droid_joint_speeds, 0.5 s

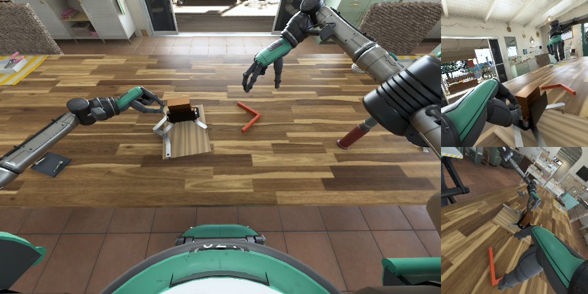R joints 89 24 -66 42 109 -96 -79, 596 -154 189, -11 1 -99, -18 98 3, 96, tips 15 -10 124, 23 103 125, 7 104 125, -10 40 66, -21 39 60. L joints 32 58 -33 88 134 -37 -53, 570 222 121, 19 -67 -72, -76 37 -54, 0, tips 15 -36 124, 16 -57 126, 7 -45 63, -10 -42 56, -22 -41 51. Torso joints 230. Base. Head -1 49. Camera 137 -1 507, 54 -1 -84, -1 -100 0

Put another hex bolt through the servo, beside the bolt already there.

[0.00, 0.00, 0.00, 0.00, 0.00, 0.00, 0.00, 0.00, 0.000, 0.000, 0.000, 0.000, 0.000, 0.000, 0.000, 0.000, 0.000, 0.000, 0.000, 0.000, 0.000, 0.000, 0.000, -0.12, 0.11, -0.01, 0.24, -0.06, 0.39, 0.16, 1.00, 0.000, 0.000, 0.000, 0.000, 0.000, 0.000, 0.000, 0.000, 0.000, 0.000, 0.000, 0.000, 0.000, 0.000, 0.000, 0.000, 0.000, 0.000, 0.000, 0.00, 0.00]
